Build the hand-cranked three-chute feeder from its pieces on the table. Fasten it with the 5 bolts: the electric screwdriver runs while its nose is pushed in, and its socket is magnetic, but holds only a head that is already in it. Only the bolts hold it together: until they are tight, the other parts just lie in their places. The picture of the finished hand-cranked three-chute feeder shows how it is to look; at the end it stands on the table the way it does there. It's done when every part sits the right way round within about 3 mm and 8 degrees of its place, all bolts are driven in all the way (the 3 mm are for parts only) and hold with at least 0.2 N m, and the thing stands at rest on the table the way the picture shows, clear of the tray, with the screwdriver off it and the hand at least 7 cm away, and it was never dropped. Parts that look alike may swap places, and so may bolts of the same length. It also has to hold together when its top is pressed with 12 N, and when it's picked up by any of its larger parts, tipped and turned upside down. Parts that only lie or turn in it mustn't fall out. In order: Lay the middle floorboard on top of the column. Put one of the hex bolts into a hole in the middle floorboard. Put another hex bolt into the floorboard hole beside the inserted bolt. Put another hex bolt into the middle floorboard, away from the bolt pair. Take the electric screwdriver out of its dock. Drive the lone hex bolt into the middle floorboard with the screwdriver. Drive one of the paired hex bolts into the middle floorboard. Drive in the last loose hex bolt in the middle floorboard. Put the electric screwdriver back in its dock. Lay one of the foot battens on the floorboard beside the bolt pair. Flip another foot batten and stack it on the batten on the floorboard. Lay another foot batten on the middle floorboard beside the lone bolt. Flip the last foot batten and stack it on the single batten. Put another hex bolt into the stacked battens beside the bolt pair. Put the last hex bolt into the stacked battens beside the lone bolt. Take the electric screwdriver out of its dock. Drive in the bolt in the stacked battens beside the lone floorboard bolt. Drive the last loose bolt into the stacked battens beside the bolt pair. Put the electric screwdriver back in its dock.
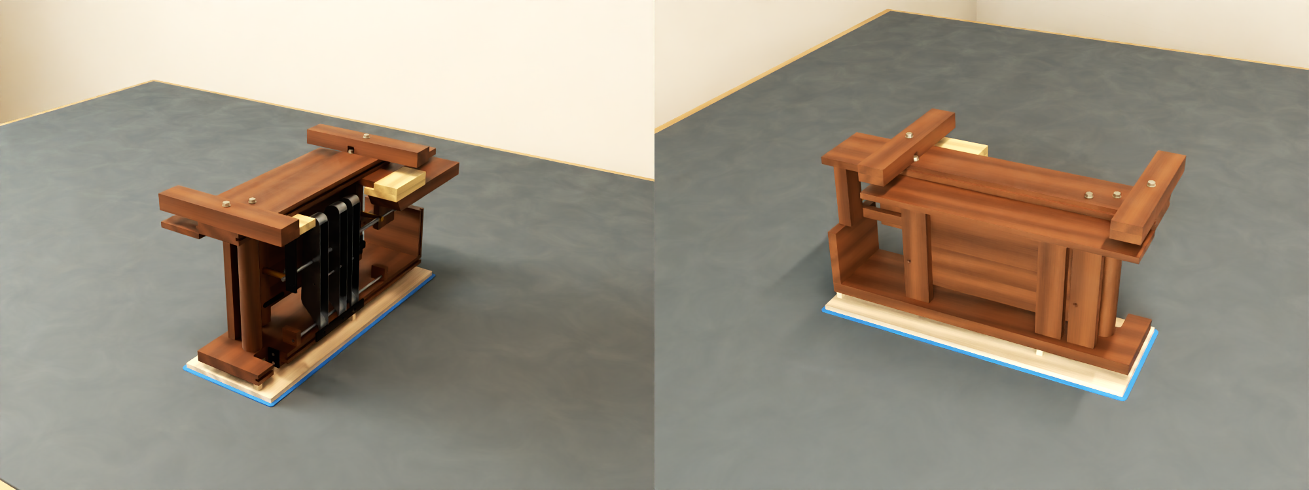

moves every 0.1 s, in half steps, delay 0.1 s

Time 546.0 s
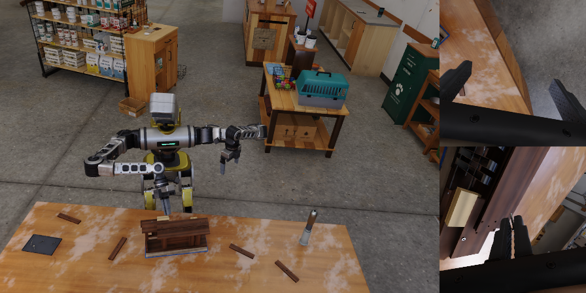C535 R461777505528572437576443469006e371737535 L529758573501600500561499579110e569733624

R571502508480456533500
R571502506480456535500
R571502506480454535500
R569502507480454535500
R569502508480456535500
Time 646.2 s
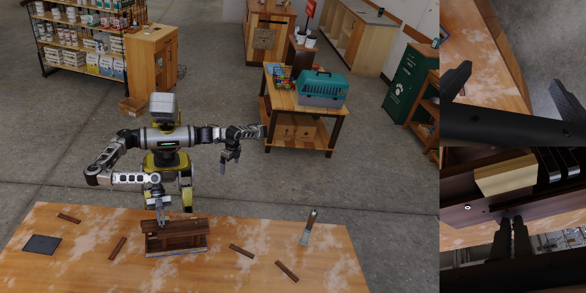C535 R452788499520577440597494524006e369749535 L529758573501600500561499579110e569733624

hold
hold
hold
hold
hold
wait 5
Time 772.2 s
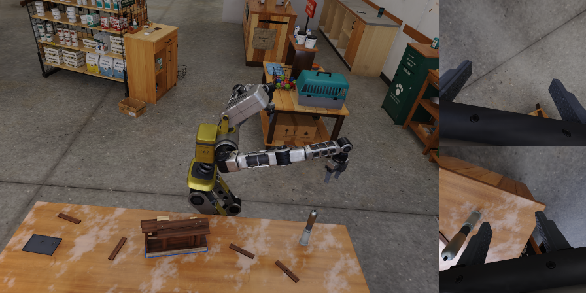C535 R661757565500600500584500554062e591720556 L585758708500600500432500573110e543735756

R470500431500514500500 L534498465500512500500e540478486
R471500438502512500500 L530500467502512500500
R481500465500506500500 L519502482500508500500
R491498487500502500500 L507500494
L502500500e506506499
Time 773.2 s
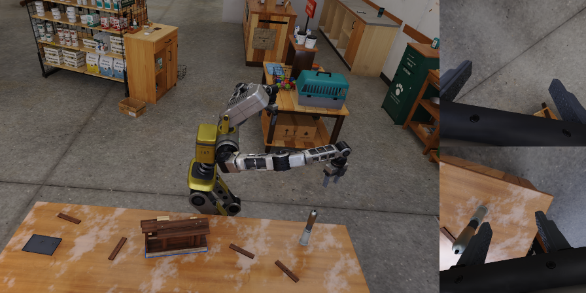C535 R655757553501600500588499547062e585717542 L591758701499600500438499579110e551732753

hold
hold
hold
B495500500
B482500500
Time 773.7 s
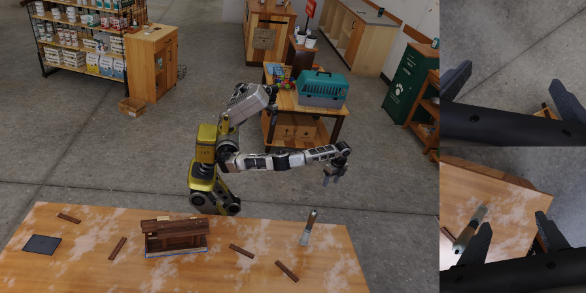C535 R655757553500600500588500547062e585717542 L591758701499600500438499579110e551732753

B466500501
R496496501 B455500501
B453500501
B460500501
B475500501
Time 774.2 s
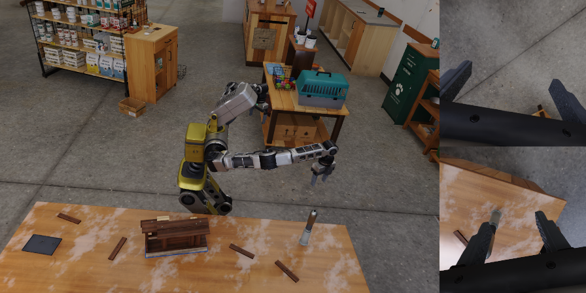C535 R636757554501600500588499548062e564718544 L571758702499600500438499578110e529732754

R502502500 B492500499
R501504494 L507502496 B501500494
R497504484500502500500 L511502492500502502500 B502500487
R485500475500506500500 L511500485500506500500 B501500478
R480498469500508500500 L513498481500508500500 B500500470
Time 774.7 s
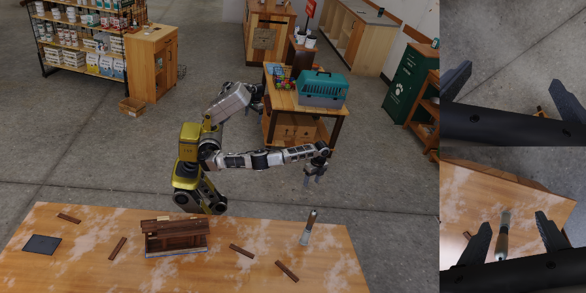C535 R630757550501600500589500546062e559717541 L569758700499600500440499580110e530731753

R481500465500508500500 L516500480500506500500 B500500463
R479500467500506500500 L516500478500506500500 B499500456
R478498470500506500500 L514500479500506500500 B499500449
R476500474500506500500 L512500479500506500500 B500500443
R477500476500506500500 L511500482500506498500 B500500438
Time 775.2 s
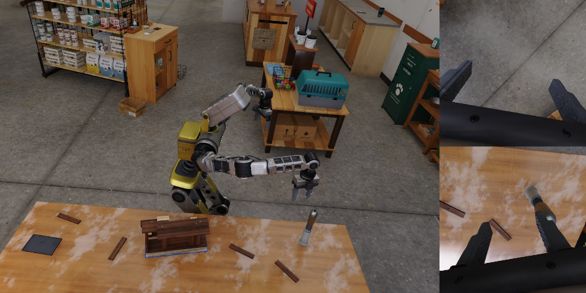C535 R607757519501600500597499523062e533717521 L583758680499600501460499592110e558728738

R479500478500506500500 L509500482500506498500 B500500433
R478498482 L507500482500506500500 B500500428
R479500486500504500500 L505500485500504500500 B500500424
R481500487502504502500 L504500487500504500500 B500500421
R484500491502504502500 L502500487 B500500419
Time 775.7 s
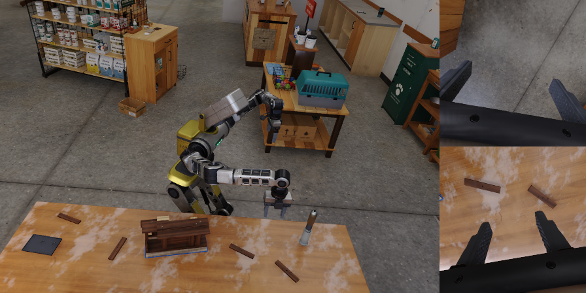C535 R567757488501600499600499491062e495717511 L594758648500600501491499600110e587726712

R486500493 L502500489500502500500 B500500418
R491500496498502500500 L501500494500502500500 B500500417
R494500499 L499500496 B500500417
B500500418
R500500500 L500500502 B500500419
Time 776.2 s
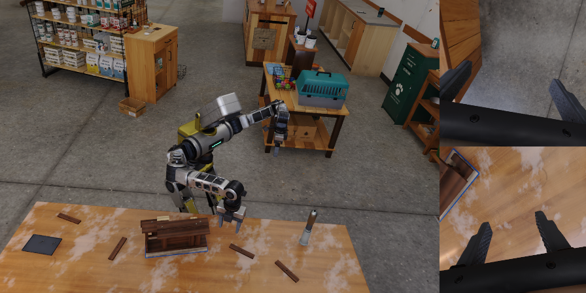C535 R516757471500600499591499459062e456718515 L595758613500600501524499597110e608725676

R504498501 L501500504 B500500421
R508500500500498500500 L501500506 B500500425
R515500501 L502500510500498500500 B500500429
R520500500500496500500 L505500513500496500500 B500500434
R522500500500496500500 L507500513500496500500 B500500439
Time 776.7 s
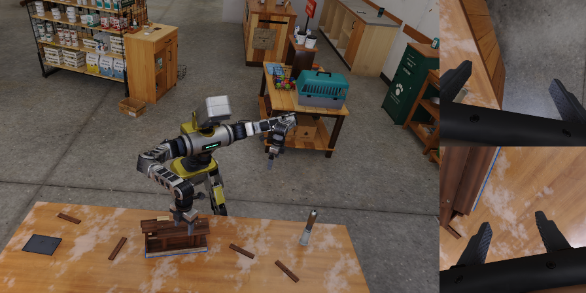C535 R473757470500600499577499436062e428717528 L586758585500600501550499587110e617726643

R524500497500496500500 L507500513500496500500 B500500444
R527500494500496500500 L507500515500494500500 B500500450
R529500494500494500500 L510500518500494500500 B500500457
R531500494500494500500 L512500520498494500500 B500500465
R535500493500494500500 L514500520498494500500 B500500472
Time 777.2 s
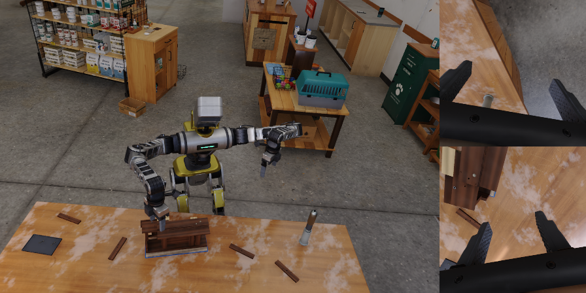C535 R451757474500600499568499426062e418717537 L579758572500600501561499579110e618728627

R537500492500492500500 L514500520500494500500 B500500480
R537500491500492500500 L515500522500494500500 B500500488
R539500490500494500500 L515500524500492500500
R537498491500494500500 L515500522500494500500
R529498492500494500500 L511500516500496500500
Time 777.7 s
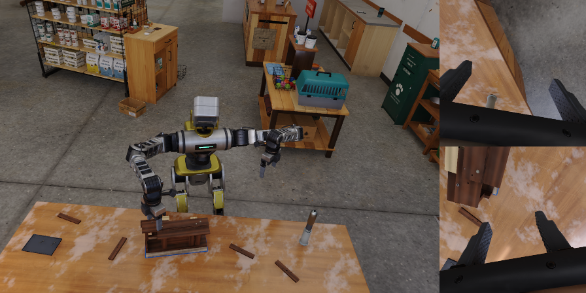C535 R451757474501600500568499427062e423718538 L579758573500600500561500580110e620732626

R516500497
R506502499 L500500502502498500500
hold
R502500500 L500500502
hold
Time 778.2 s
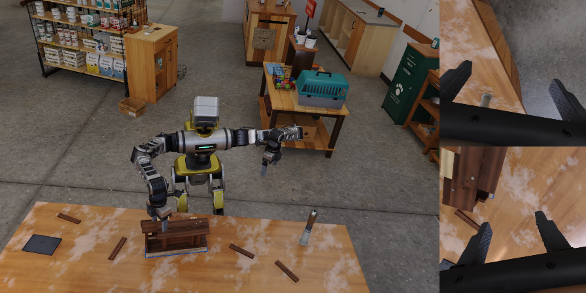C535 R455757473501600500569499428062e425718537 L581758575500600501559499581110e620732627

hold
hold
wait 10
R499500504 L500502498
R496500511500504500500 L497504495
R491500528500510500500 L493512485
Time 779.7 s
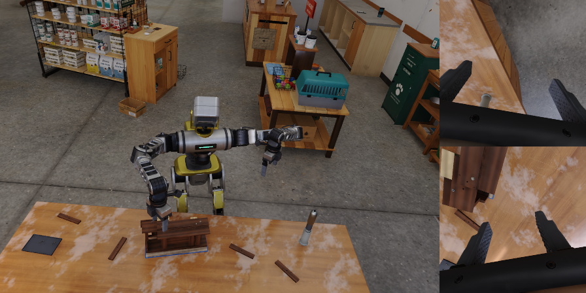C535 R455757473501600500569499428062e424718538 L581758574500600501559499581110e620732627

R485502558500516500500 L485526466500498500500
R478502584500524500500 L477540447500496500500
R473502597500530500500 L468552433500496500500
R470500602502532500500 L462560424500496500496
R470498602502530500500e421500555 L459562420498494500500
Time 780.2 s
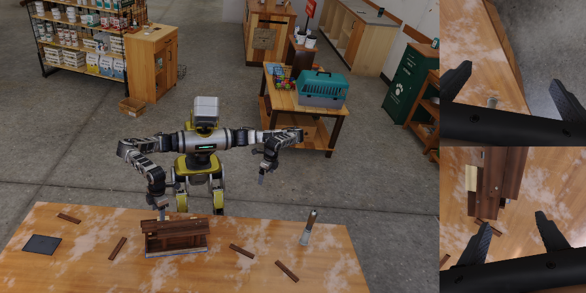C535 R449757493500600499553499415062e401716549 L575768562500600502557499582110e617730614

R467498600502530500500 L459562420498494500479
R464500603502532502500 L463560420498496500500e470498424
R463502601502532502500 L465560419498496498478
R465502601502532500500 L464560422498496498500
R468502596502530500500 L462562424498496500483
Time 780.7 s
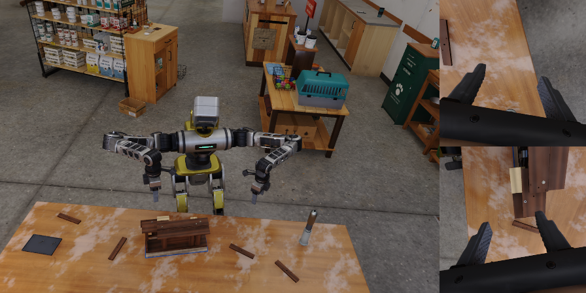C535 R441757517500600499529499404062e385719561 L565783542501600501554499584067e611730597

R471500589502528502500e459528549 L460560422498494500500
R476500572504524501500 L459558418498494500496
R484500544502514500500 L459560418498496500500e443522432
R492500520502506500500 L459562418498496500500
R497500507 L461566420498496500500
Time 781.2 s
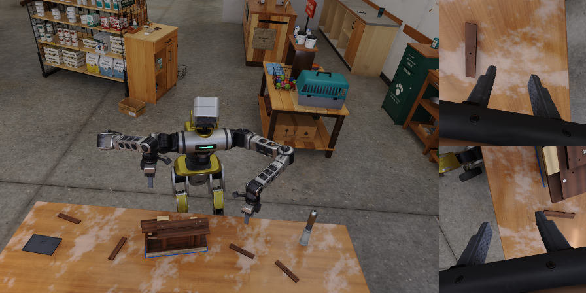C535 R435758538500600499507499400062e375726572 L555800521500600501550499587046e598736577

L465564426498496500500
L469552437498496498500
L476538454
L489522474498498500500
L497508486
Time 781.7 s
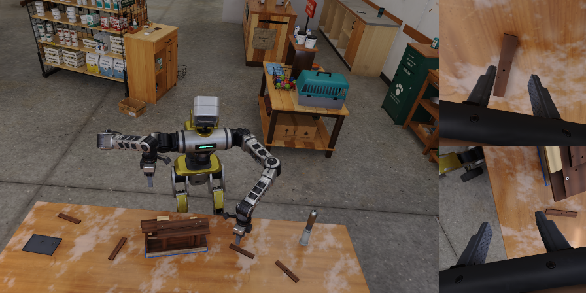C535 R434758539500600500506500400062e375726572 L546815504501600501547499588046e581746564

hold
hold
L500500500
hold
hold
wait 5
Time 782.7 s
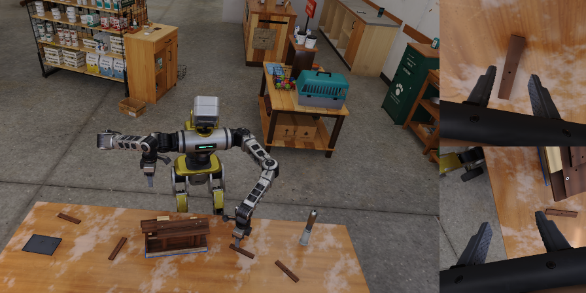C535 R434758539500600500506500400062e375726572 L545816502501600500547500588046e579747563

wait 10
L500506500
L498518500
L498534498
L499550496
L501552496
L501540496
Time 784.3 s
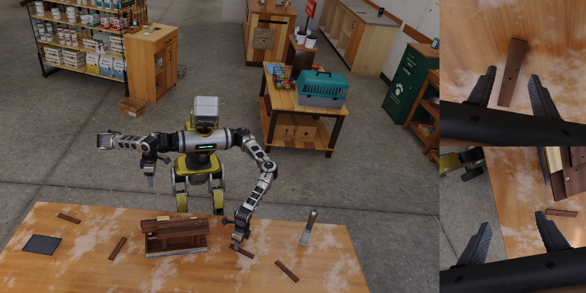C535 R434758539500600500506500400062e375726572 L545822501500600500547499589046e578750563

L500524498
L500516500500500502500
L500508500
L500502500
hold
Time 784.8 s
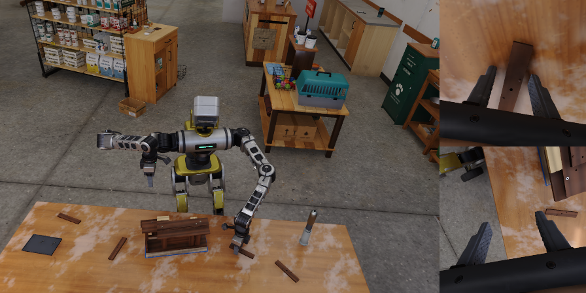C535 R434758539500600500506500400062e375726572 L545829501500600501547500588046e576754562

L500500500500500500460
L500500500500500500460
L500500500500500500472
hold
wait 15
L500490500
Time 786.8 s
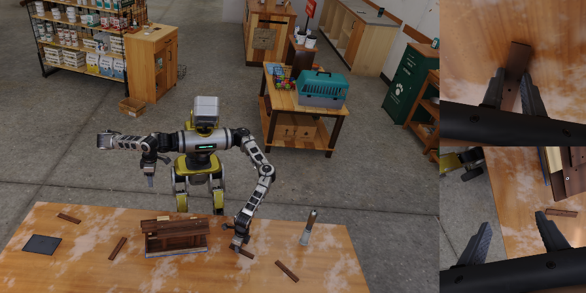C535 R434758539500600500506500400062e375726572 L545829501500600501547500588023e577754562

L500474500
L495456503500504500500
L487446505500508500500
L467442511500518500500
L444438515500532500500
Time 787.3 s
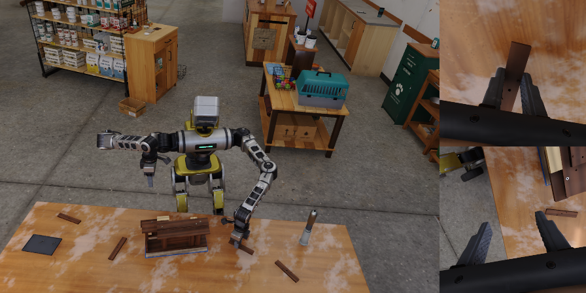C535 R434758539500600500506500400062e375726572 L542818502500600500553500585023e578748563

L428432519500542498500
L425428521500544498500
L424428526502546500500
L420428526502546502500
L416428527500546500500
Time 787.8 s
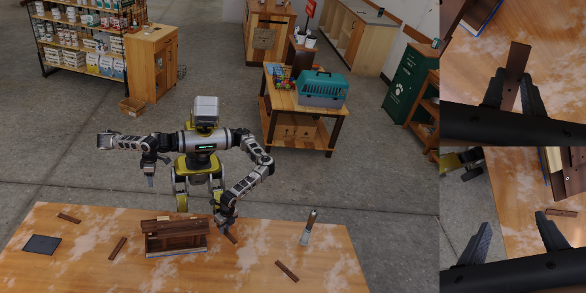C535 R434758539500600500506500400062e375726572 L524801508501600500580499560023e573740561

L418428527500546500500
L424430526500544500500
L429434522500540500500
L448460517500530500500
L473498508500516500500e482492500
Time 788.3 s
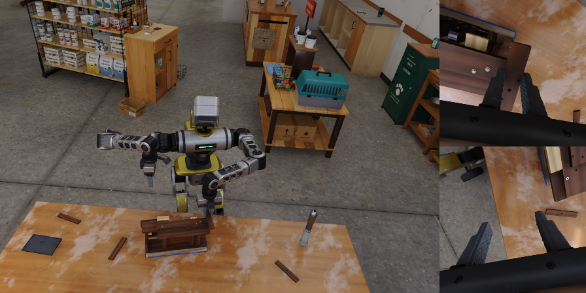C535 R434758539500600500506500400062e375726572 L502782515501600500598499522023e558730559

L492522502
L500526500
L500518500
hold
L500500498500500500500
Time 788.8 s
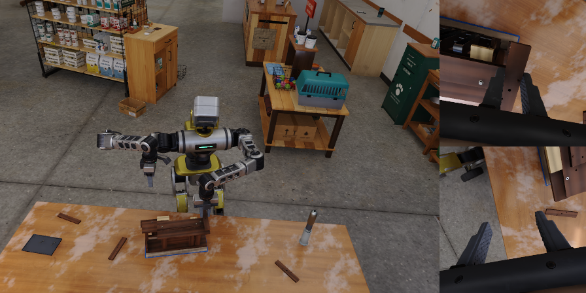C535 R434758539500600500506500400062e375727572 L501786515501600500598499520023e558732558

hold
L500500500
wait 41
L502502500
L502506500
L502510502
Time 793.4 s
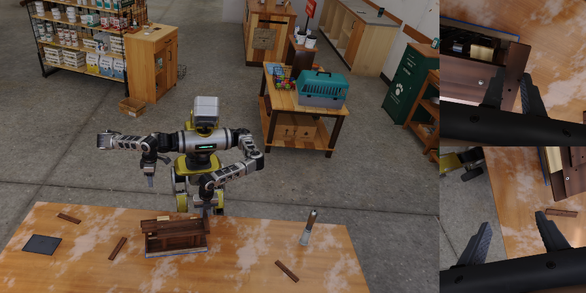C535 R434758539500600500506500400062e375727572 L501786515501600500598499520023e558732558

L502510502498502502500
L502510502
L500508502
L498506500
L498506500
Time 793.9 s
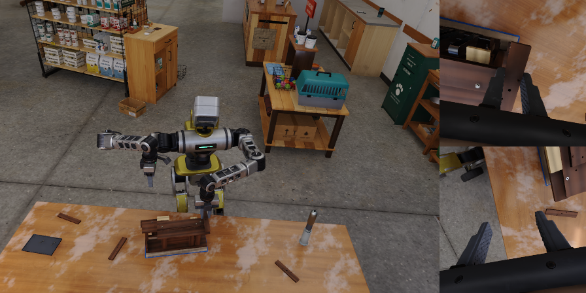C535 R434758539500600500506500400062e375727572 L502789515500600499598500519023e560733558

L500506498
L500506498
R500500500 L500506498
hold
hold
hold
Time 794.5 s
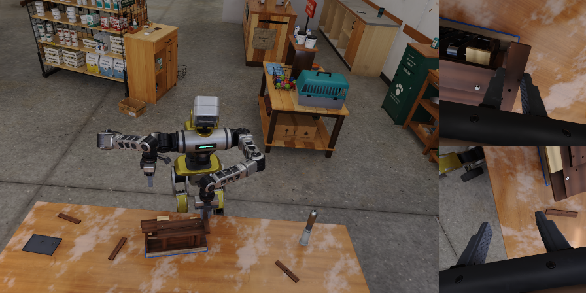C535 R434758539500600500506500400062e375727572 L501790515500600499598500519023e559733558

hold
hold
hold
hold
hold
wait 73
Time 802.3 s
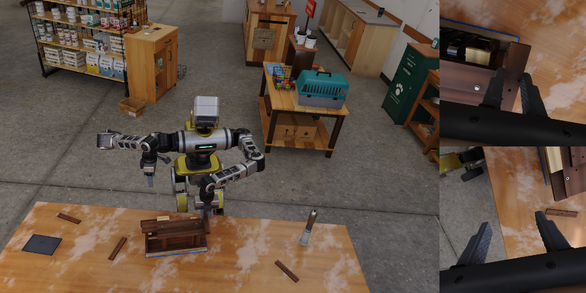C535 R434758539500600500506500400062e375727572 L501790515500600500598500519023e559733558

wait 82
L500506498500500500515
hold
hold
hold
hold
hold
hold
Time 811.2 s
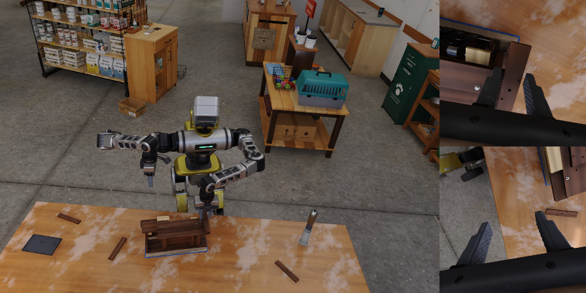C535 R434758539500600500506500400062e375727572 L501790515500600500598500519038e559734558

hold
R498502500 L500496500
R496504501 L500484502
R486512501500494500500 L501470504
R466524503500484500500 L503458505500498500500
R446536505500476500500 L514456509500490500500
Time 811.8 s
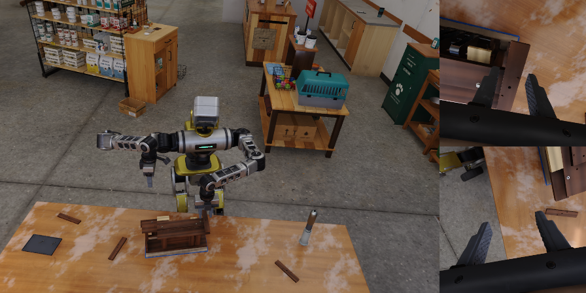C535 R433759539500600500508500400062e374728573 L502787515500600500598500519038e559732559

R428548506500470500500 L533468522500478500500
R422554508500468502500 L550478535500468500500
R427550504500470502500 L558482543500462500500
R436542499500472500495 L560482545500460500500
R439546490500470500500e490540543 L567480550502456500500
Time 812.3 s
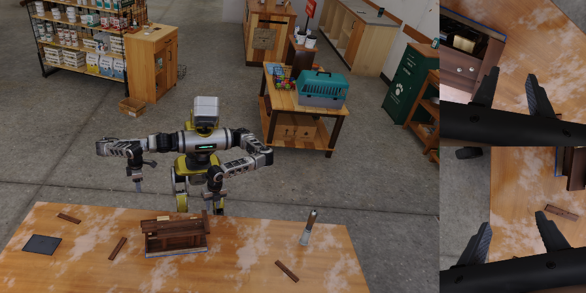C535 R413772540500600500536500407062e366750587 L513778524500600499590501543038e575726565

R437556480498466502491 L577476558502450500500
R441566469498460502500 L582472563502446500500e580476561
R449574457500454500495 L582474565502444500500
R459576447500454500500 L584476565502442500500
R474570440498456500500 L591474567502442500500
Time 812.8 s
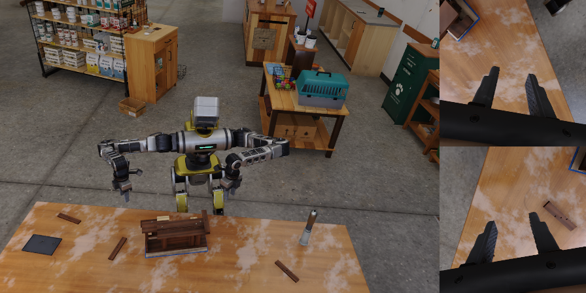C535 R398789533501600501567500426046e365755593 L534772540500600499559501581038e596721581

R490562433498460502500 L593474569502444500500
R505560425498462502500 L591476565502444500500e563500591
R514560420498464500500 L588476564502444500500
R517558415498464498500 L587474568502444500500
R519552421498468500500 L585472568502444500500
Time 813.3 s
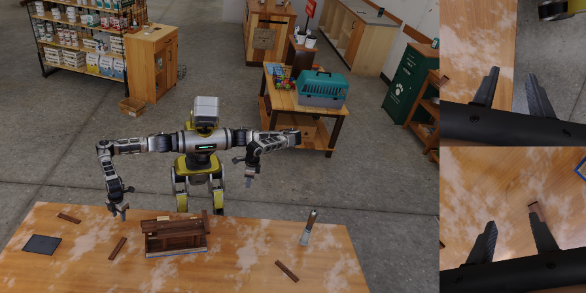C535 R396805516500600501588501452046e368747582 L556765556500600499515501599038e611722601

R519544433498472500500 L584470565502444500500
R515530454498480498500 L577474558502450500500
R507514474498490498500 L569480549502456500500
R504504487498496500500 L550486535502468498500
L528492519502482498500
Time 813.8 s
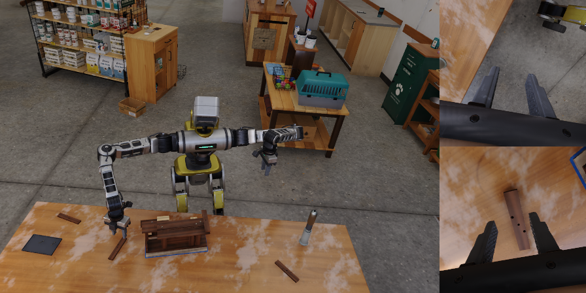C535 R400815501500600500596500472046e375742566 L578758573500600499464500593038e619731627

L511498506
L504500501
R500500500
hold
hold
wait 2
